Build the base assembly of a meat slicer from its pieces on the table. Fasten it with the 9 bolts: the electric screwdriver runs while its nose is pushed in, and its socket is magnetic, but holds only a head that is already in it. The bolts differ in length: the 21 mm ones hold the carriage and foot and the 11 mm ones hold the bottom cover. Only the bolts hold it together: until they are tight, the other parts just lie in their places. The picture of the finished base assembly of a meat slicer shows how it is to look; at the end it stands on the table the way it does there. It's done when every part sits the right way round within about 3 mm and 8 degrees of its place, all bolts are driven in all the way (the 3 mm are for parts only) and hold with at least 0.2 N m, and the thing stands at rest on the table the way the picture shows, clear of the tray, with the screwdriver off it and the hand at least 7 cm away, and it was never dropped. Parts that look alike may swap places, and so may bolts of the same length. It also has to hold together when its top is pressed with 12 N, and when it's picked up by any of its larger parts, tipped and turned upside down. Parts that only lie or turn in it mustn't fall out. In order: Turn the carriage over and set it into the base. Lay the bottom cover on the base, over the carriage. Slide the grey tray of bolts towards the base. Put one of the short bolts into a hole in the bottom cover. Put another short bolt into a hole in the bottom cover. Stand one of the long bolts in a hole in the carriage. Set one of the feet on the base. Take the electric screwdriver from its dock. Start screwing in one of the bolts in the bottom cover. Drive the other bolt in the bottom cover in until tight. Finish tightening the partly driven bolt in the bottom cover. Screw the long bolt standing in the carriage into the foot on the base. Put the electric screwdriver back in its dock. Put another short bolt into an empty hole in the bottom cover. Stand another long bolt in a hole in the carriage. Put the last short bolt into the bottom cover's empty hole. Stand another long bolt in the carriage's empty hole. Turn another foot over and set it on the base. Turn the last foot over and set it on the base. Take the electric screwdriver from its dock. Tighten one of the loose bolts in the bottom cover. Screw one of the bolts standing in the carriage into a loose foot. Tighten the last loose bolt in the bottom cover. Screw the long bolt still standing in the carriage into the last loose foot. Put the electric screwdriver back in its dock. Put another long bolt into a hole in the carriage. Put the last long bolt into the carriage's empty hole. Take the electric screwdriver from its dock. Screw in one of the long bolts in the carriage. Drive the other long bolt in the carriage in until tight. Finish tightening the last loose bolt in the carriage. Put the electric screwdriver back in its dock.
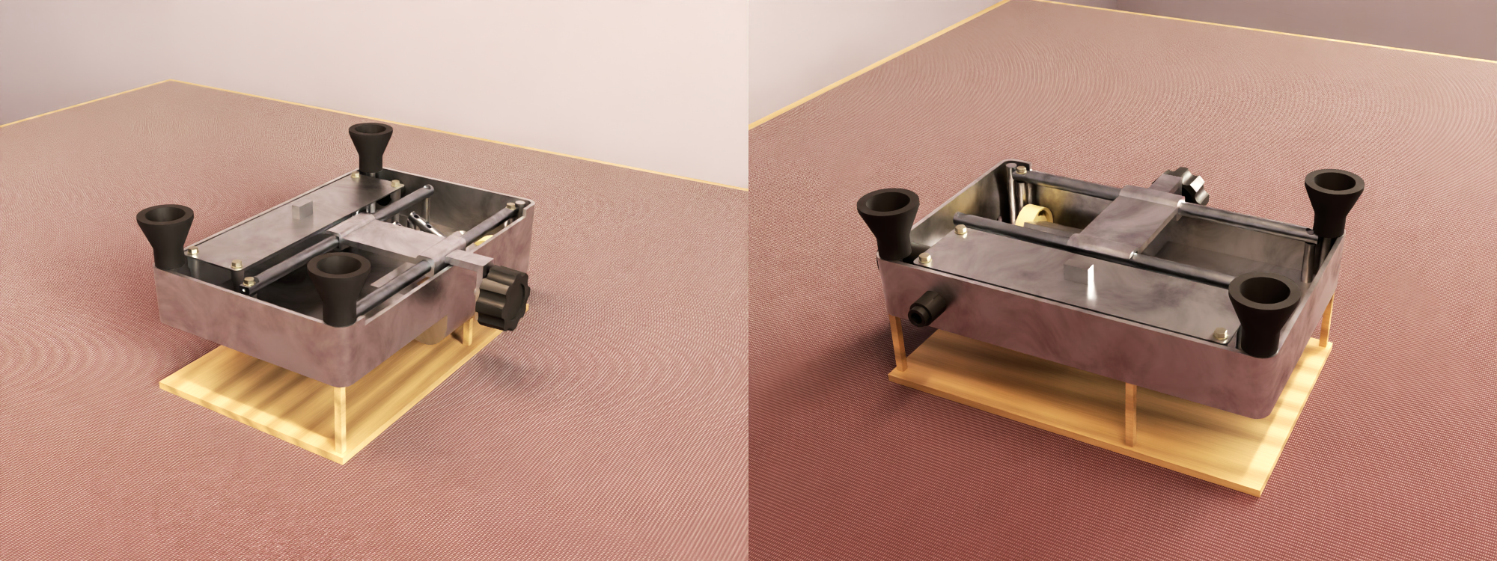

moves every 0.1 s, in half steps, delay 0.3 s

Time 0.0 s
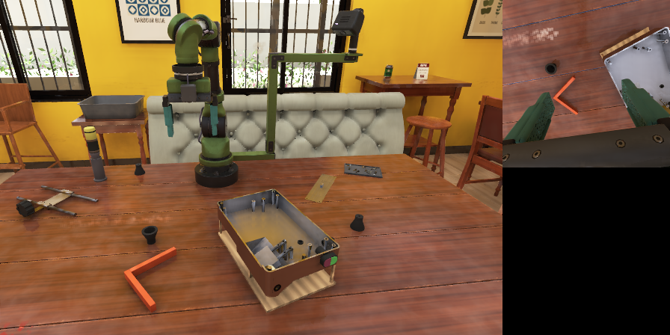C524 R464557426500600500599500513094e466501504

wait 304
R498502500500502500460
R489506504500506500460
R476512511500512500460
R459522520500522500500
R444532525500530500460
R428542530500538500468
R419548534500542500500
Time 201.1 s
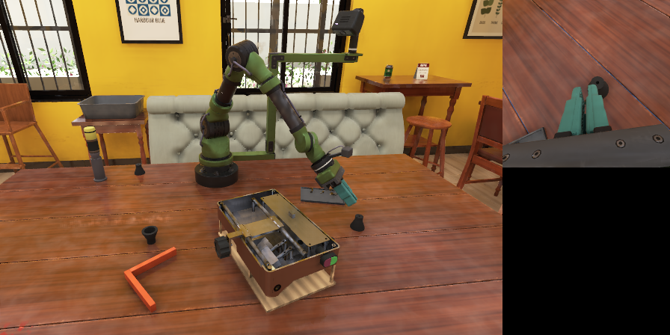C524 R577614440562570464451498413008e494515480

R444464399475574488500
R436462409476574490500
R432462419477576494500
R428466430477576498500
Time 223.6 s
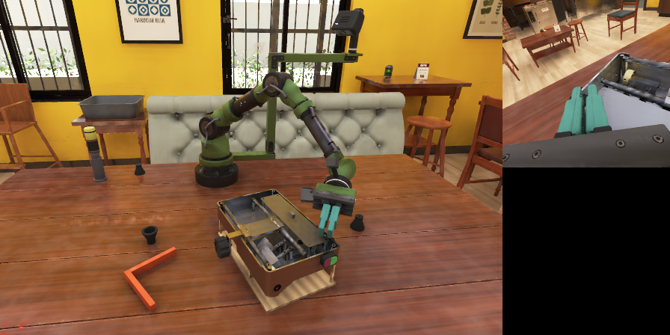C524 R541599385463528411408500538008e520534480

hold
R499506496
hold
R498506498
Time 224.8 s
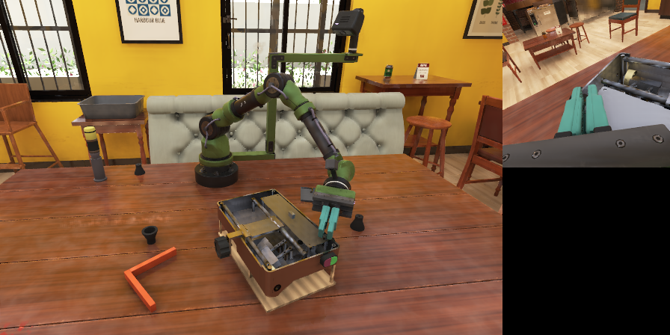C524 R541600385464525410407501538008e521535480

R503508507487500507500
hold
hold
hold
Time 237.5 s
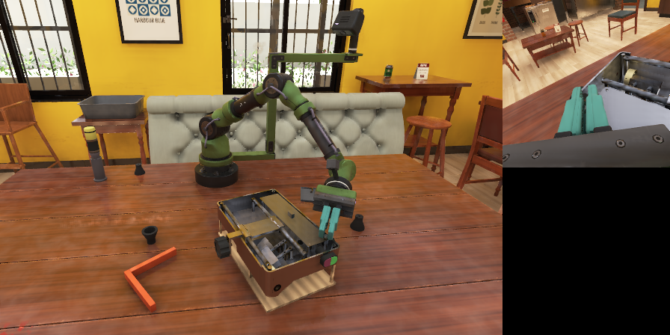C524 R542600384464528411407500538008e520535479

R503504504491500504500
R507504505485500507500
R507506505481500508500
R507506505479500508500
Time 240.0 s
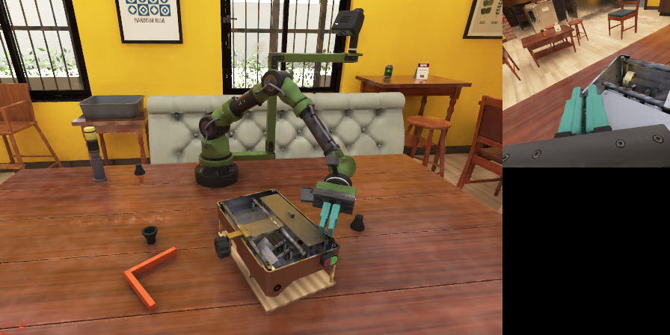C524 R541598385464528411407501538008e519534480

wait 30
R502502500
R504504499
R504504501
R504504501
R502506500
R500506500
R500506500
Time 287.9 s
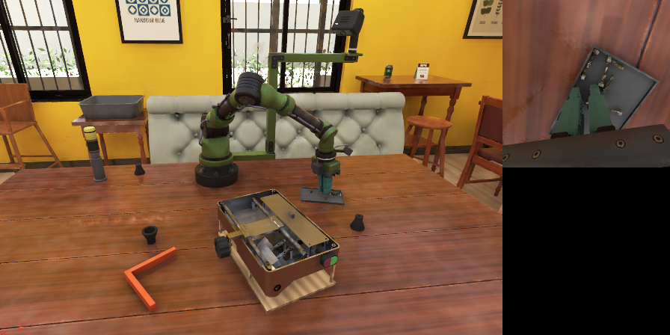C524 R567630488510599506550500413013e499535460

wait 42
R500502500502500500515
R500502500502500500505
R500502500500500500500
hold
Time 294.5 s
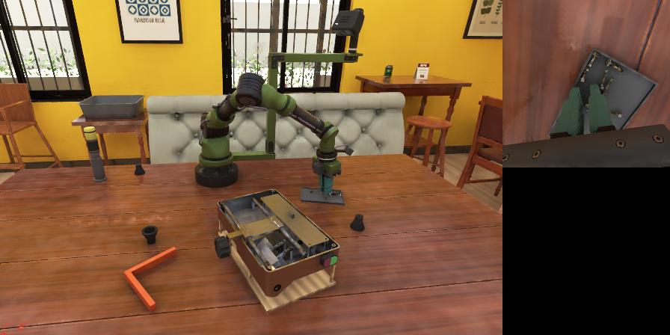C524 R568630488511599506550500413014e499535460

hold
hold
hold
hold
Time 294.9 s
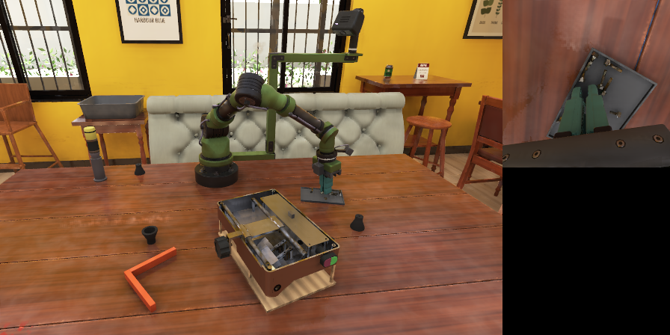C524 R568630488511599506550500413008e499535460

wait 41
R500500500500500500515
R500500500500500500508
hold
hold
hold
hold
hold
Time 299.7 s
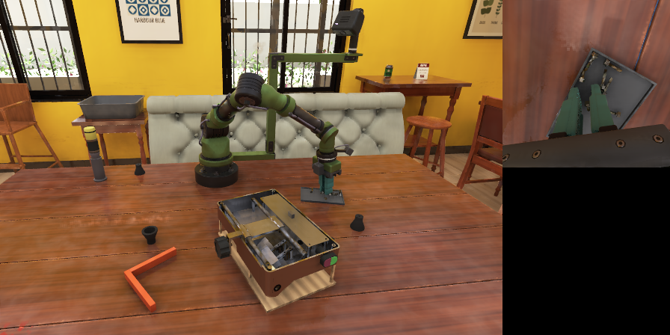C524 R568630488511599506550500413022e499535460

hold
hold
hold
hold
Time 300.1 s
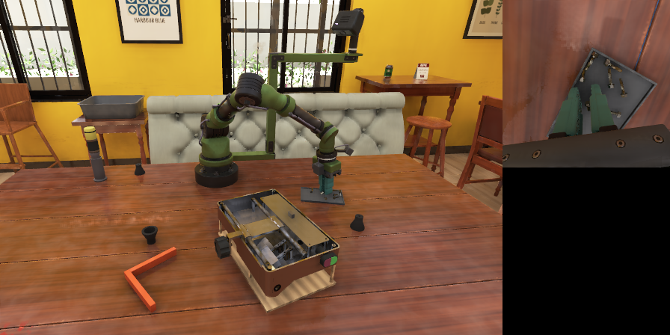C524 R568630488511599506550500413016e499535460

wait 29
R500498500
R500494500
R498486498498500502497
R489472496497500507500
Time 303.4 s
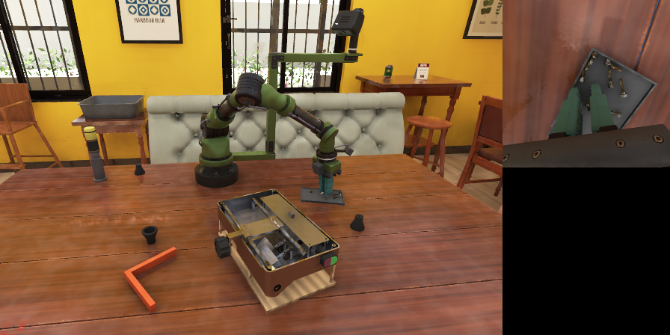C524 R568630488511599506550500413016e499535460

R482460491496500509500e485480507
R479456488494500509500
R479458486494500509500
R482468489496500509500
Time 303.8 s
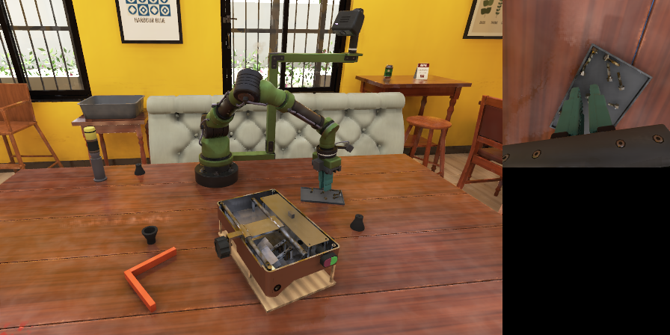C524 R567625487508600505550500413013e498533461

R487480494497500507500
R493490497
hold
hold
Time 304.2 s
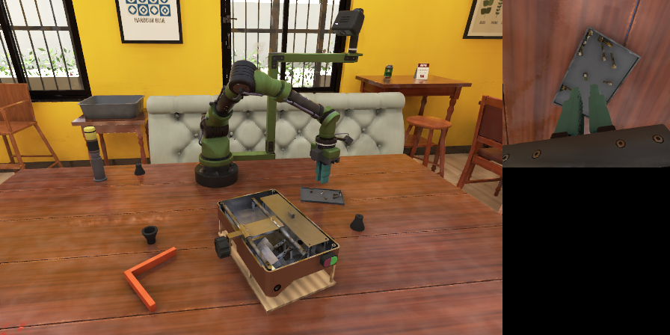C524 R562617485501600501550500413013e494528463

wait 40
R500506500
R500512502502502498500
R502522502505504493500
R504530501506504491500
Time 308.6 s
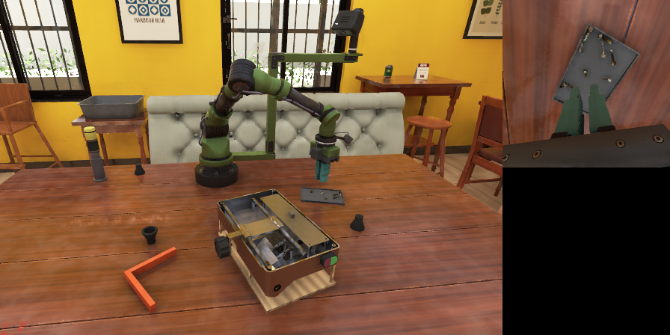C524 R562617485501600500550500413013e494527464

R505534503506504489500
R505536503504504491500
R504530501503504493500
R502524502503502495500
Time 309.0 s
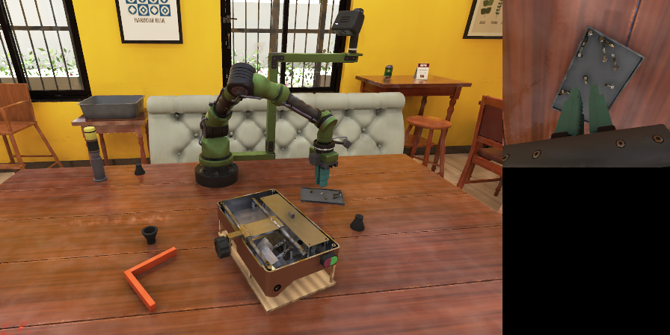C524 R562622485506600504548500412013e493529462

R502518502
R506514501
R511508504
R513504506
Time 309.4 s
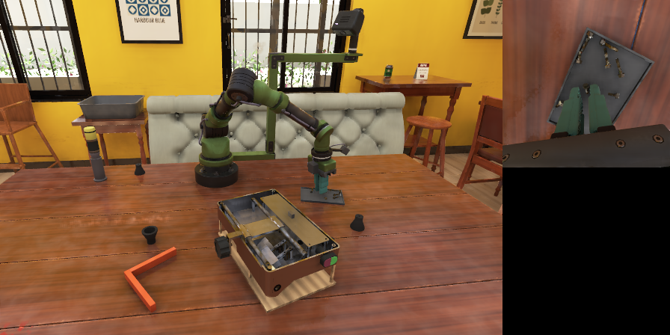C524 R563629485511599506546501411013e494533459

R513502506
R512500508
R511498506
R509498504
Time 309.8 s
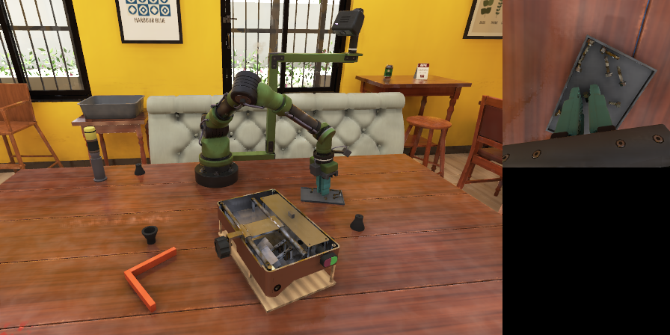C524 R566630486511599506546501411013e496534459

hold
hold
R500500500500500500487
hold
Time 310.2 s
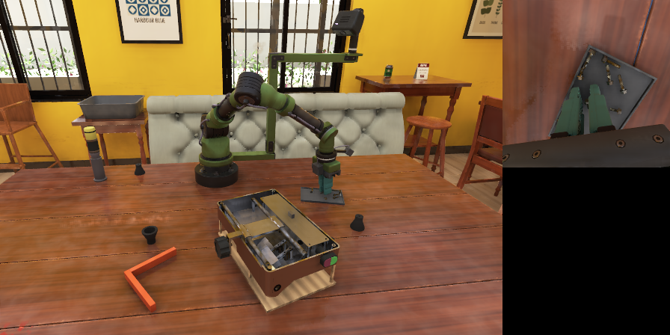C524 R568630488511599506546501411013e498535460

hold
hold
hold
hold
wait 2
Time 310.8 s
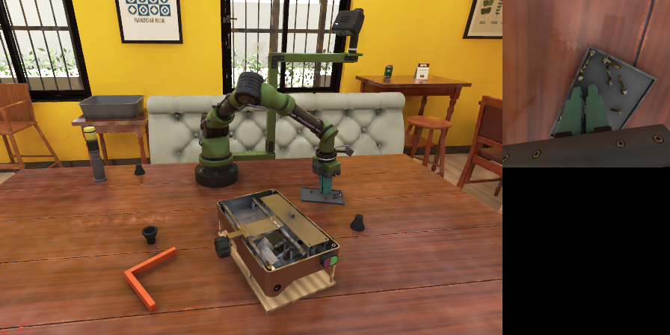C524 R568630488511599506546501411008e499535460

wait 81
R500498500
R500490500
R498480492502506498500
R498470480503516493500
R495464464504530489500e455476497
R491458445505544485500
R492458428504556479500
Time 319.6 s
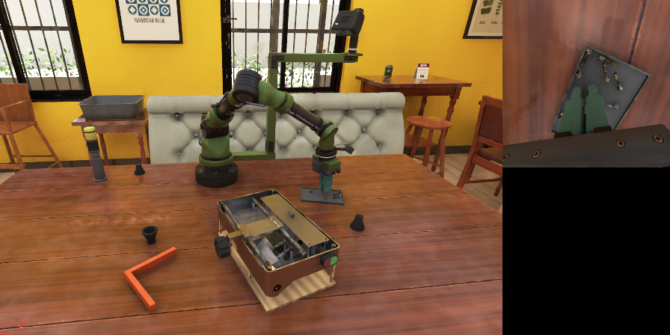C524 R568627486512599506542501409008e497533460

R492460416503566475500
R488464407499570474500
R485466403495572473500
R485468401491572473500
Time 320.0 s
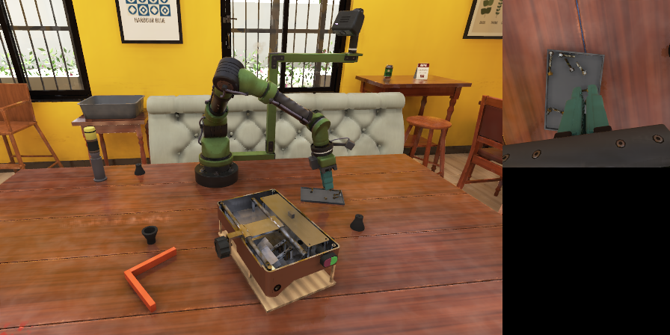C524 R566618473528596502507500400008e485526461

R483468399487572474500
R481468404483570477500
R480470408482566481500e536476562
R479472410481564483500
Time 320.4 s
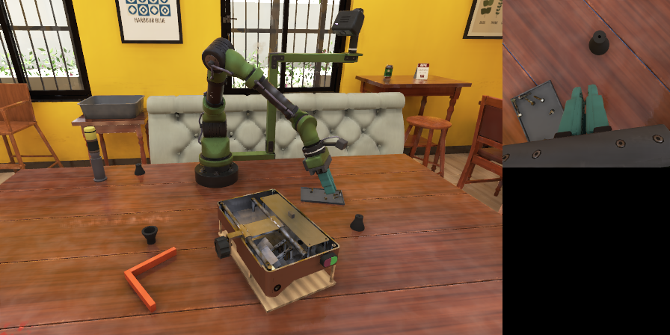C524 R563611451542588478453500412008e477514473

R478472405477568484500e543502522
R475472401475572486500
R471474402472572491500
R467476404471572495500
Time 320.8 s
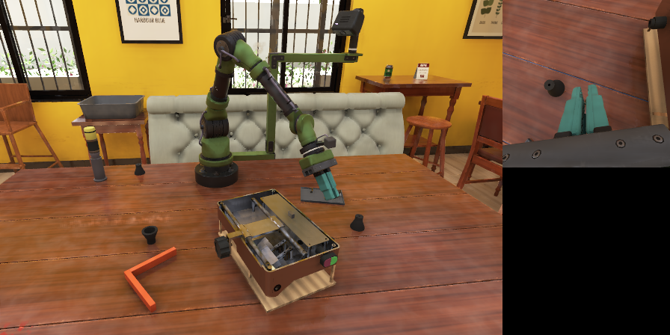C524 R557604431535577446416500446008e484508486

R468476406469574498500
R467480411470574502500
R467486415473570507500
R469492424476564511500
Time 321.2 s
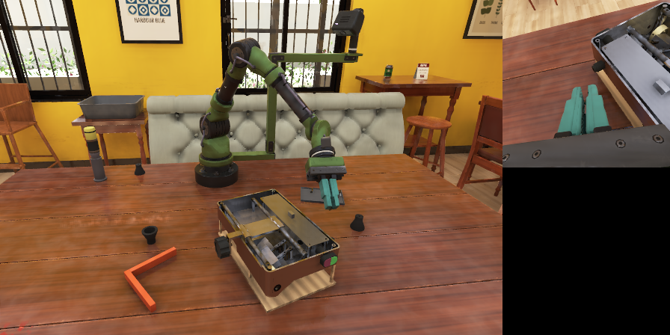C524 R551598409502561421400501499008e495513484

R475498442481552510500
R482504459487536507500
R489508476491520506500
R496510489496510503500
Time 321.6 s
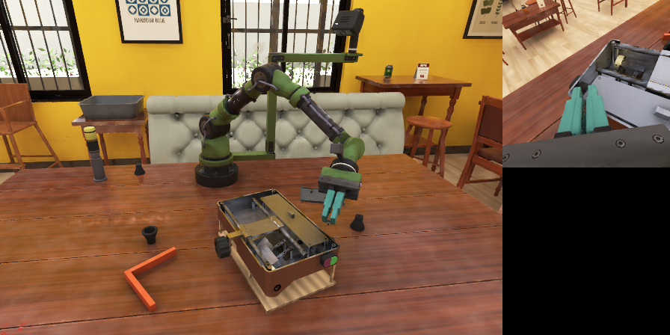C524 R544595390457544421412500548008e511529476

hold
hold
hold
hold
